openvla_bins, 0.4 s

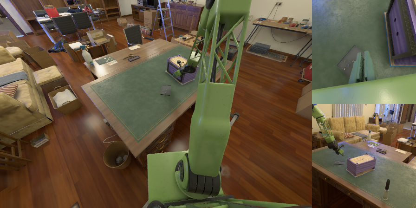R 167 -271 1002, -41 8 91, 74 -55 38, 6. Base. Head -5 50. Camera 737, 0 -64 -77

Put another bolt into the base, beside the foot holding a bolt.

141 111 124 108 135 103 0 128 128 128 128 128
